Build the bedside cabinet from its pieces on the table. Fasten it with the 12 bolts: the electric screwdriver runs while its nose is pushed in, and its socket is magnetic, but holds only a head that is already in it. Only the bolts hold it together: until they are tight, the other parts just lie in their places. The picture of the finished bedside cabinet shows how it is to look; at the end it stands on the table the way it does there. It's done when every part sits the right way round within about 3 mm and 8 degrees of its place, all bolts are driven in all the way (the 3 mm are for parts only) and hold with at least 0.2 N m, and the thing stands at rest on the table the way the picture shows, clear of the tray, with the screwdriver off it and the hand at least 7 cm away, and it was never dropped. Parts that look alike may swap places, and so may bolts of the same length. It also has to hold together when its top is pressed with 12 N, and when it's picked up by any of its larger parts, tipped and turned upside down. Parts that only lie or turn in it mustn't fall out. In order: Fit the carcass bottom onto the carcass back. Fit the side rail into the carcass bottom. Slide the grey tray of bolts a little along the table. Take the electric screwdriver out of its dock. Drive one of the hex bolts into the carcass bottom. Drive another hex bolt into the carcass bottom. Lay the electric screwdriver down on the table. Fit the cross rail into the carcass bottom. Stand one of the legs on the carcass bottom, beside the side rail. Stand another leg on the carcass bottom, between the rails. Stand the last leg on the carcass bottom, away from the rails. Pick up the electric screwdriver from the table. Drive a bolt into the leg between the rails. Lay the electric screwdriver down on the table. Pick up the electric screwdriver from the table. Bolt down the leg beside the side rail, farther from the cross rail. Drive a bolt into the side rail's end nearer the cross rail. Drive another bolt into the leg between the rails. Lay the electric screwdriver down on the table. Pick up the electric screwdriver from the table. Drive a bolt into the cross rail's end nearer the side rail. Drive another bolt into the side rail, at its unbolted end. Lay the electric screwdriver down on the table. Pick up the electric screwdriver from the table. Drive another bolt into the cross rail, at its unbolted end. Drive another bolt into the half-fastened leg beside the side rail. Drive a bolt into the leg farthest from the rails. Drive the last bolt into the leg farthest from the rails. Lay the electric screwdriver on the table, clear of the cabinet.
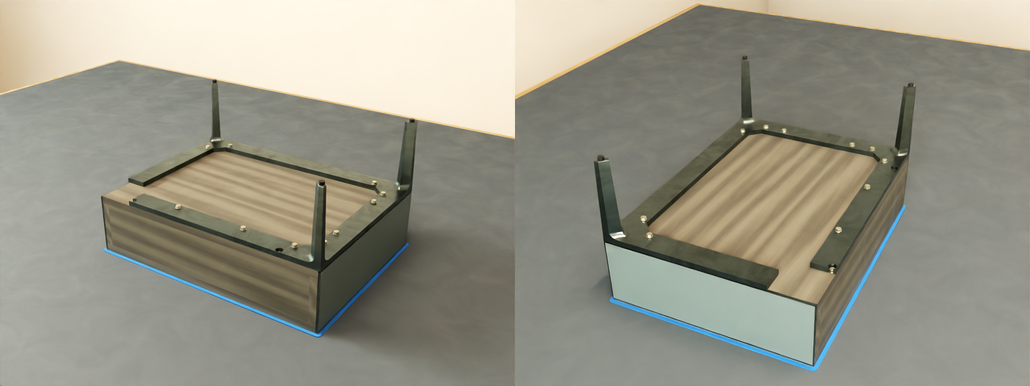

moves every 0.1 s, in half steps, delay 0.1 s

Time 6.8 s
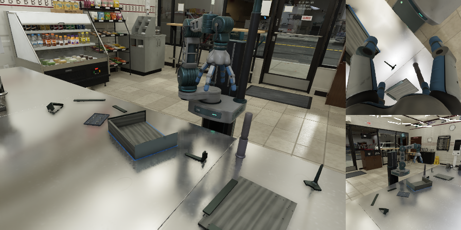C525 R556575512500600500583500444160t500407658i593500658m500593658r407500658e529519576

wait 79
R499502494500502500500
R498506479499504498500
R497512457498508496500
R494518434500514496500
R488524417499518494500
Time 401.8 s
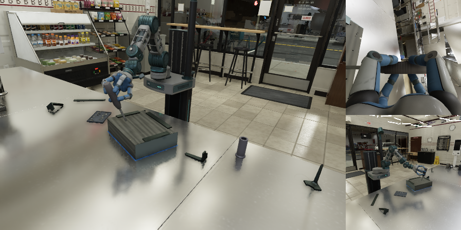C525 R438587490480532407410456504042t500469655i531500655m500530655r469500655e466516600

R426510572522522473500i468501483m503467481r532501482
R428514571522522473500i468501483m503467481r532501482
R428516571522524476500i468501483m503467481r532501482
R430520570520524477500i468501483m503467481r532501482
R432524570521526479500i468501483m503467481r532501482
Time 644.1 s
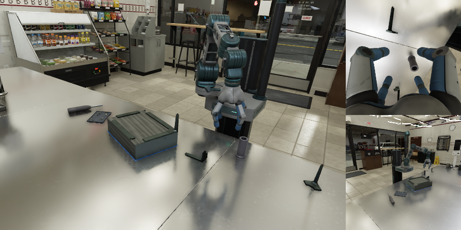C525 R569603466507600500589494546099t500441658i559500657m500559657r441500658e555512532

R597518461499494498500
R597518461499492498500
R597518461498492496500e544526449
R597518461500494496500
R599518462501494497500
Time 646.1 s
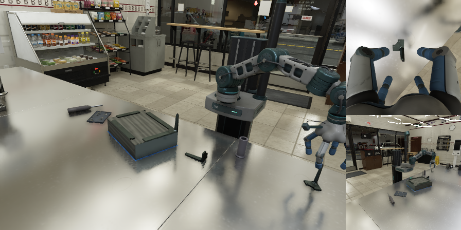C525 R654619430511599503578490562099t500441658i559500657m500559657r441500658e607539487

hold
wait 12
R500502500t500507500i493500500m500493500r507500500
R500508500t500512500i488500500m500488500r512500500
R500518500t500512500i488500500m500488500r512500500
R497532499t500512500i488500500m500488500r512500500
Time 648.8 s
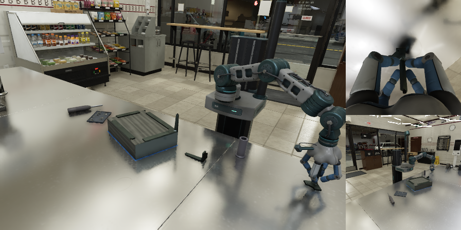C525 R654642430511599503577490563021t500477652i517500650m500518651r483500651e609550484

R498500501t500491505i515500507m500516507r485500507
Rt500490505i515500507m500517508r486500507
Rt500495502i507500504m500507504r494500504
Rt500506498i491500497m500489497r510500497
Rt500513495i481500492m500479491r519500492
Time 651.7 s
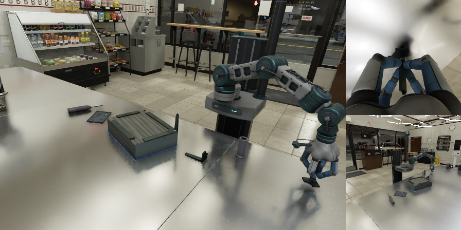C525 R649636431511599502581490558014t500481654i514500652m500514652r487500652e604544486

R422462510504528503500m499492495
R411472510502532504500m499492495
R410478511502534504500m499492496
R410482511504534503500m499492496
R410484511504534503500i492500496m499492496
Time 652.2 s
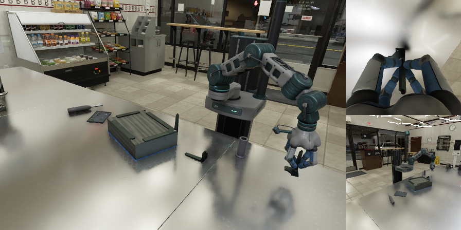C525 R630629434510600500593491536014t500481654i514500652m500514652r487500652e592535492

R406486513502534504500m499492496
R403486512502536504500m499492496
R403486512502536504500m499492496
R405486511502534504500m499492496
R410486511502534504500m499492496
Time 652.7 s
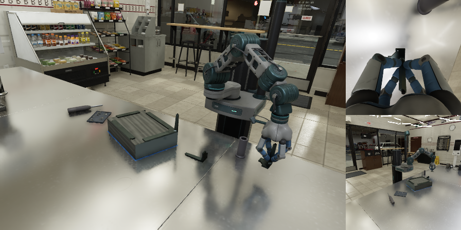C525 R604625437507600499600493504014t500481654i513500652m500514652r487500652e578528499

R410486511502534504500m499492496
R410486511501534502500m499492496e453490528
R410488511499534503500m499492496
R410488511499534503500m499492496
R408488508501534502500m499492496
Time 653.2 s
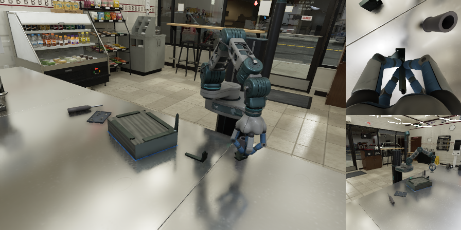C525 R580622441505600497596495472014t500481654i513500652m500514652r487500652e565524506

R404488505501536502500m499492496
R402490506501536502500m499492496
R406490509499534503500m499492496
R404490510499534503500m499492496
R404488510499534503500m499492496
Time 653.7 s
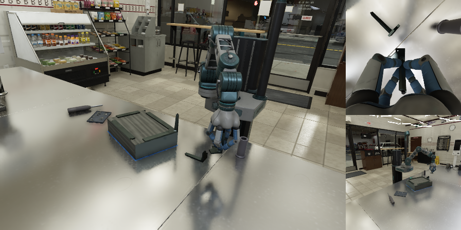C525 R555619443502600496582496443014t500481654i513500652m500514652r487500652e554522511

R401490511498536501500m499492496r507499497
R402494515498534501500m499492496r507499497
R405496516498534501500i492499495m499492495r507499496
R409498514498534501500i492499495m499492495r508499496
R409498514496534502500i492499495m499492495r508499496e457508512
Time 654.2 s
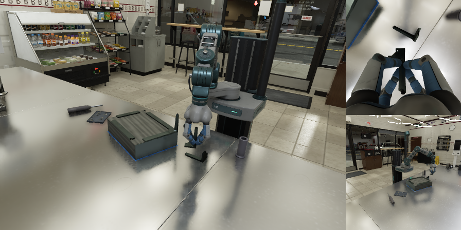C525 R526616447499600494557496418014t500481654i513500652m500514652r487500652e542522515

R407496515496534502500i492499496m499492496r507499496
R404494514496536502500i492499496m499492496r507499496
R404492510498536501500i492499496m499492496r507499496
R406492509498534501500i492499495m498492496r507499496
R407496510496534502500i492499495m498492496r507499496
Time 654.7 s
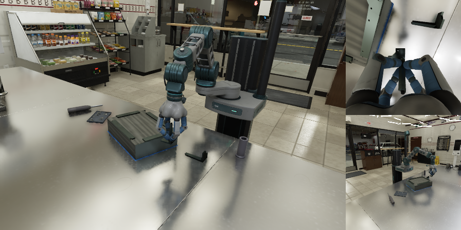C525 R501615451496600493528494404014t500481654i513500652m500514652r487500652e531525517

R407500510496534500500i492499495m498492496r507499496
R408502512496534500500i492499496m498492496r507499496
R415506513496532502500i492499496m498492496r507499496
R426510512496528502500i492499496m498492496r507499496
R444514508496522502500i492499495m498492495r507499496
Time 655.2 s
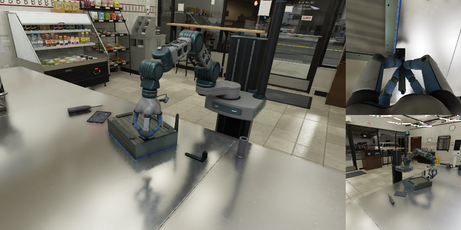C525 R479616454494599491500491400014t500481654i513500652m500514652r487500652e522530517

R459516507498516501500i492499495m498492495r507499496
R478514504498508501500i492499495m498492495r507499496
R489510501i492499496m498492496r508499496
Ri492499496m498492496r508499496
Ri492499496m498492496r507499496
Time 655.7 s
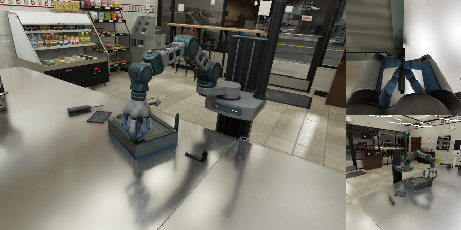C525 R469619456493599490488489401014t500481654i513500652m500514652r487500652e518535516

R502500499500500500500i492499495m498492496r507499496
Ri492499495m498492496r508499496
R500500500i492499495m498492496r508499496
Ri492499496m498492496r508499496
Ri492499496m498492496r508499496
Ri492499496m498492496r508499496
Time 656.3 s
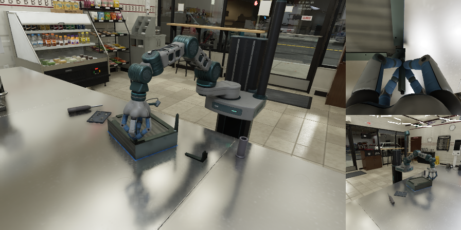C525 R469620456493599490488489401014t500481654i513500652m500514652r487500652e518535516

Ri492499496m498492496r508499496
Ri492499496m498492496r508499496
Ri492499495m498492496r508499496
Ri492499495m498492496r508499496
Ri492499495m498492496r508499496
Ri492499496m498492496r508499496
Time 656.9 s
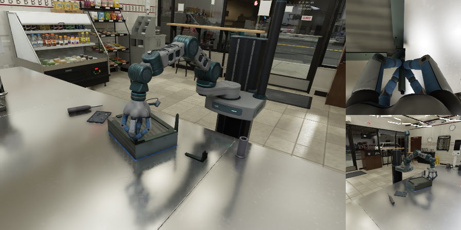C525 R469620456493599490488489401014t500481654i513500652m500514653r487500653e518535516

Ri492499496m498492496r508499496
Ri492499496m498492496r508499496
Ri492499495m498492495r508499495
Ri492499495m498492495r508499495
Ri492499495m498492495r508498495
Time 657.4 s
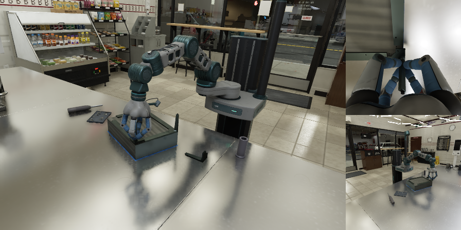C525 R469620456493599490488489401014t500481654i513500652m500514652r487500652e518535516

Ri492498496m498492496r508498496
Ri492498496m498492496r508498496
Ri492498496m498492496r508498496
Ri492498495m497492496r508498496
Ri492498495m497492496r508498496
Ri492498495m497492495r508498495
Ri492498496m497492496r508498496
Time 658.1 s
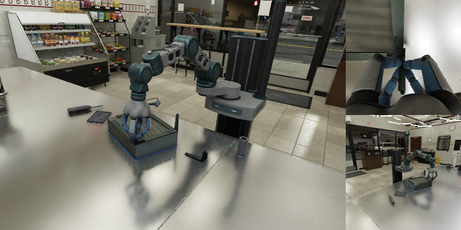C525 R469620456493599490488489401014t500481654i513500652m500514652r487500652e518535516

Ri492498496m497492496r508498496
R500502500502502499500i492498496m497492496r508498496
R499506503504502500500i492498496m497492496r508498496
R499508503506502499500i492498495m497492496r508498495
R500508504506502499500i492498495m497492496r508498495
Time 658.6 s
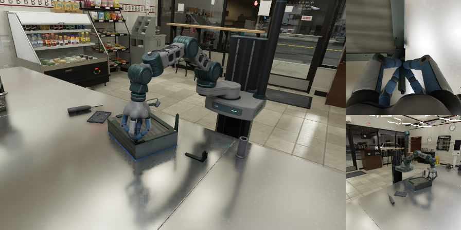C525 R469620456493599492487491401014t500481654i513500652m500514653r487500653e518536515

R501508506i492498495m497492495r508498495
Ri492498496m497492496r508498496
Ri492498496m497492496r508498496
R500500500i492498496m497493496r508498496
Ri492498496m497492496r508498496
Ri492498495m497492495r508498495
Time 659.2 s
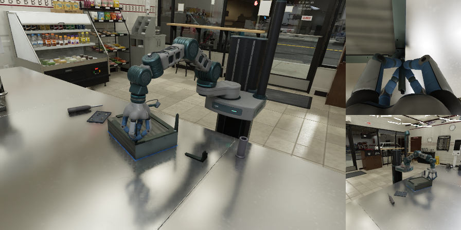C525 R469622457493600494486494401014t500481654i513500652m500514653r487500652e518537514

Ri492498495m497492496r508498495
Ri492498495m497492496r508498495
Ri492498496m497493496r508498496
Ri492498496m497493496r508498496
Ri492498496m497492496r508498496
Ri492498495m497492496r508498495
Ri492498495m497492496r508498495
Ri492498496m497492496r508498495
Ri492498496m497493496r508498496
Ri492498496m497493496r508498496
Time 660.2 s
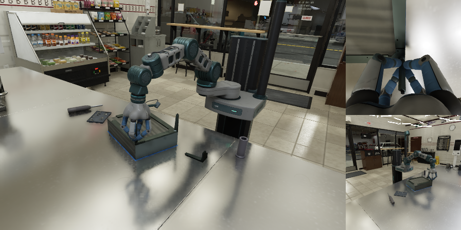C525 R469622457493600494486494401014t500481654i513500652m500514653r487500652e518537514

Ri492498496m497493496r508498496
Ri492498495m497492496r509498495
Ri492498495m497493496r509498495
Ri492498495m497493496r509498495
Ri492498496m497493496r509498495
Ri492498496m497493496r509498495
Ri492498496m497493496r509498495
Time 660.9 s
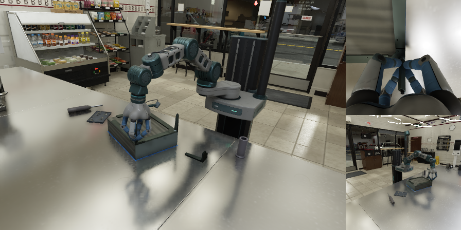C525 R469622457493600494486494401014t500481654i513500652m500514652r487500652e518537514

Ri492498496m497493496r509498495
Ri492498496m497493496r509498495
Ri492498495m497493496r509498495
Ri492498495m497493496r509498495
Ri492498495m497493496r509498495
Ri492498496m497493496r509498495
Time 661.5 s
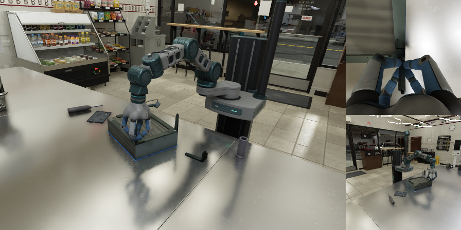C525 R469622457493600494486494401014t500481654i513500652m500514652r487500652e518537514

Ri492498496m497493496r509498495
Ri492498496m497493496r509498495
Ri492498496m497493496r509498495
Ri492498496m497493496r509498495
Ri492498496m497493496r509498495
Ri492498495m497493496r509498495
Ri492498495m497493496r509498495
R500500500502500499500i492498495m497493496r509498495
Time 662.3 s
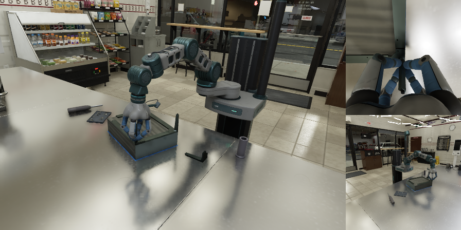C525 R469622457493600494486494401014t500481654i513500652m500514652r487500652e518537514

R501502502i492498496m497493496r509498495
R503502501503500496500i492498496m497493496r509498495
R501502502i492498496m497493496r509498495
Ri492498496m497493496r509498495
R502502499i492498496m497493496r509498495
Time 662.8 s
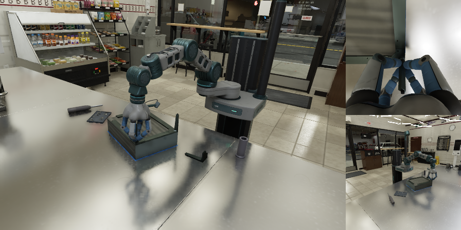C525 R469622457495600496486495401014t500481654i513500652m500514652r487500652e517538513

R502502499i492498495m497493496r509498495
Ri492498495m497493496r509498495
Ri492498495m497493496r509498495
R498500501i492498496m497493496r509498495
Ri492498496m497493496r509498495
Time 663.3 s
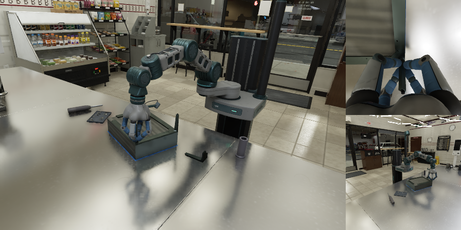C525 R469623457495600496486495401014t500481654i513500652m500514652r487500652e517538513

R500502500i492498496m497493496r509498495
Ri492498496m497493496r509498495
R500502500i492498496m497493496r509498495
Ri492498496m497493496r509498495
R499504498i492498496m497493497r509498495
Ri492498496m497493497r509498495
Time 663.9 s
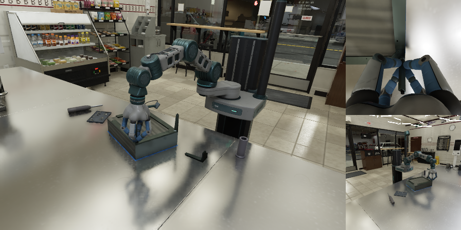C525 R469623457495600496486495401014t500481654i513500652m500514652r487500652e517539513

Ri492498496m497493497r509498495
Ri492497496m497493496r509498495
R500504500i492497496m497493496r509497495
Ri492497496m497493496r509497495
Ri492497496m497493497r509497495
Ri492497496m497493497r509497495
Ri492497496m497493497r509497495
Ri492497496m497493496r509497495
Ri492497496m496493496r509497495
Ri492497496m496493496r509497495
Ri492497496m496493496r509497495
Ri493497496m496493496r509497495
Ri493497496m496493497r509497495
Ri492497496m496494497r509497495
Ri493497496m496494497r509497495
Ri493497496m496493496r509497495
Ri493497496m496493496r509497495
Rt499505498i493497496m496493496r509497495
Rt499505498i493497496m496494497r509497495
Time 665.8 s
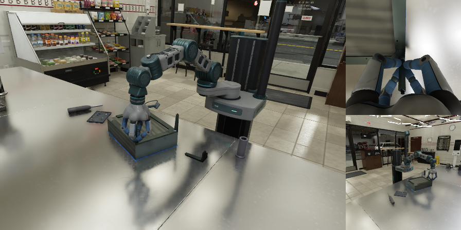C525 R469623457495600496486495401015t500480654i514500652m500514652r486500652e517539513

Rt499505498i493497496m496494497r509497495
Rt499505498i493497496m496494497r509497495
Rt499505498i493497496m496493497r509497495
Rt499505498i493497496m496493497r509497495
Rt499505498i493497496m496493496r509497495
Rt499505498i493497496m496493496r509497495
Rt499505498i493497496m496493496r509497495
Rt499505498i493497496m496494497r509497495
Rt499505498i493497496m496494497r509497495
Rt499505498i493497496m496494497r509497495
Rt499505498i493497496m496493496r509497495
Rt499505498i493497496m496493496r509497495
Ri493497496m496494496r509497494
Ri493497496m496494497r509497495
Ri493497496m496494497r509497495
Ri493497496m496493497r509497495
Ri493497496m496493496r509497495
Rt499504498i494497497m496494497r507497497
Rt499501500i498497499m496498499r503497499
R499502498t499500500i500498500m497501500r501498500
Ri500499500m499500500r501499500
Rr500500499
Rt500498500i502500500m500502500r498500500
Rt500496500i504500500m500504500r496500500
Rt500484501i518500502m500518502r482500502
Rt500482502i520500504m500520504r479500504
R500498500t500488502i517500504m500517504r482500504
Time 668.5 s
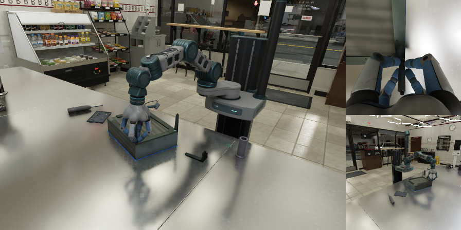C525 R469623457495600496486495401036t500470655i524500654m500525654r476500654e517539513

Rt500495502i510500503m500510503r490500503
Rr495500501
Rt500498501i505500501m500505501r495500501
R501494502t500486500i516500500m500516500r484500500
R501486502t500492500i507500500m500507500r493500500
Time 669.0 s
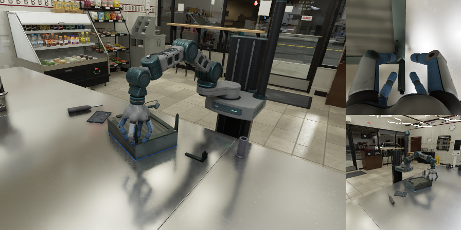C525 R469623457495600496486495401058t500461658i538500657m500538658r462500657e517539513

R501478502500490500500t500490500i511500500m500511500r489500500
R500472500500474500500t500489500i512500500m500512500r488500500
R500472500500460500500i512500500
R501474502500452500500r492500500
R501480502500454500500
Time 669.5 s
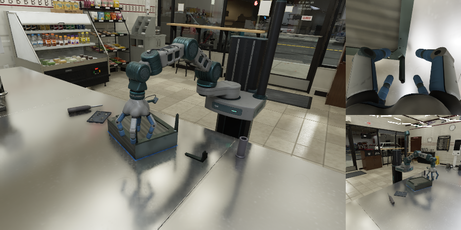C525 R469617457496600495507495400096t500442658i557500658m500557658r443500658e517536515

R502484499500462500500
R501492497500478500500
R499498498500492500500
hold
R500500500
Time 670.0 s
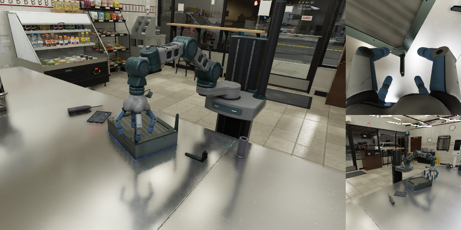C525 R469614457497600494530495405099t500441658i559500657m500559658r441500658e517536516

R500500500500500500500
hold
R500500500
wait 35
R500496500
R502488499
R502476499
R503458501
R508448503500498500500t500495500i505500500m500506500r495500500e504490509
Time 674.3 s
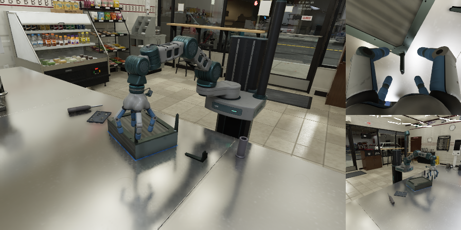C525 R470611457497600494530495405099t500441658i559500657m500559658r441500658e517535516

R516446505500494500500
R529454510502490499500
R546466511502484499500
R560482513504480500500
R567498518504476500500i501500500
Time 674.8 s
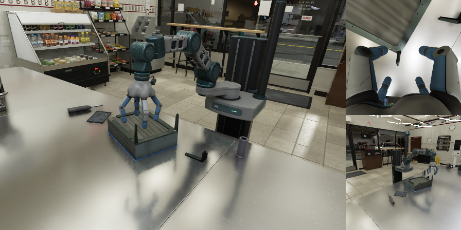C525 R476599458498600494538495407109t500436658i564500657m500564658r436500658e521529520

R573512522504474500500
R580522527504472498500
R583530528504472498500
R580536525504472498500
R578542522504472498500
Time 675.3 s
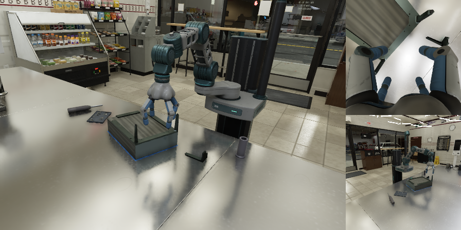C525 R496603464498600497559498419109t500436658i564500657m500564658r436500658e531520527

R578548517504474498500
R576550518502474499500
R572548520502476499500
R564544522502478499500
R549538518502482499500
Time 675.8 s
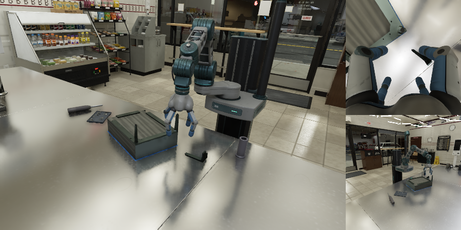C525 R518617470499600499578500437109t500436658i564500657m500564658r436500658e539516530

R535528512502488499500
R523520506502492499500
R514512502
hold
hold
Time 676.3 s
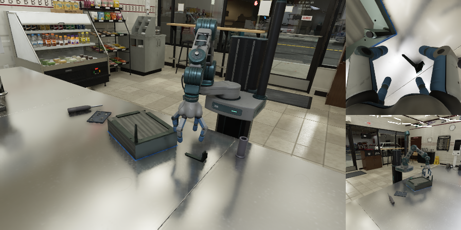C525 R526623472499600500583501445109t500436658i564500657m500564658r436500658e541516529

hold
hold
R500500500500498500500
hold
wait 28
R499506498
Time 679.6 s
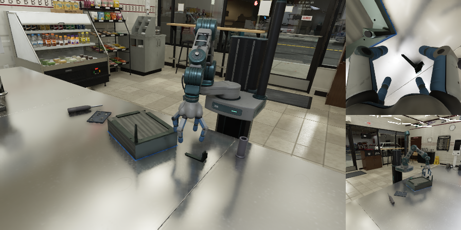C525 R526623472500600500584501445109t500436658i564500657m500564658r436500658e541516529

R500518496
R502534495
R502548495500498500500
R503548496
R504540496
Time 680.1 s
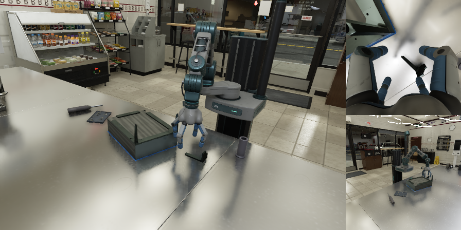C525 R526631471500600501584501446109t500436658i564500657m500564658r436500658e540519525

R509526496
R513516491
R519508488
R521506488
R521508489
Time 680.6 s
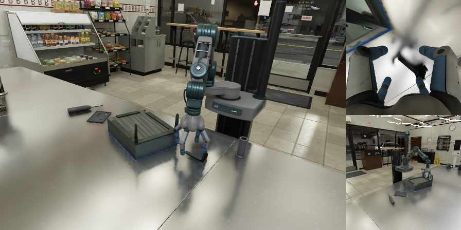C525 R530636468500600500584501446109t500436658i564500657m500564658r436500658e542522520

R521508492e506510495
R518510491
R514514493
R513518491
R512516492
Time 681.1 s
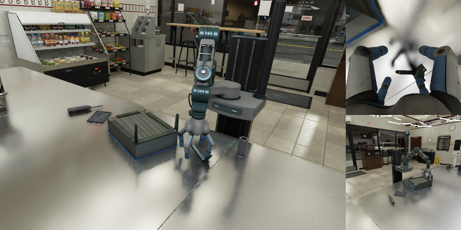C525 R534640466499600500584501446109t500436658i564500657m500564658r436500658e543525517

R508512494
R506508495
R504506498
hold
hold
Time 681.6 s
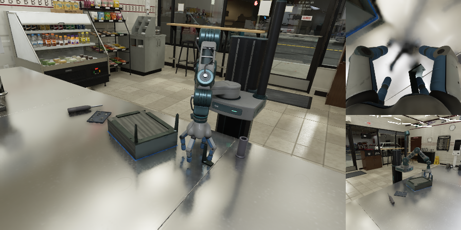C525 R536642465500600500584501446109t500436658i564500657m500565658r436500658e544526515

hold
hold
Rt500498500i501500500m500501500r498500500
Rt500492500i508500500m500507500r492500500
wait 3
Rt500493500i507500500m500508500r492500500
Ri507500500
